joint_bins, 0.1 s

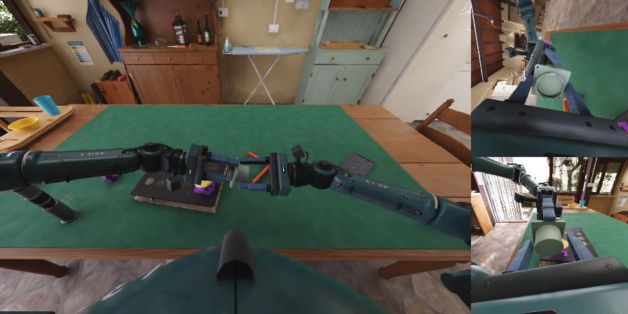R joints 49 54 -72 112 -26 28 -110, 399 -23 183, 9 99 -8, 97 -6 25, 67. L joints 82 52 -104 113 -13 26 -7, 400 14 190, 0 -96 -27, 0 27 -96, 63. Torso joints 355. Base. Head 0 44. Camera 111 0 526, 72 0 -70, 0 -100 0

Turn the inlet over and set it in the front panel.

127 131 130 128 129 131 127 156 129 129 128 128 128 129 128 123 128 128 128 128 128 128
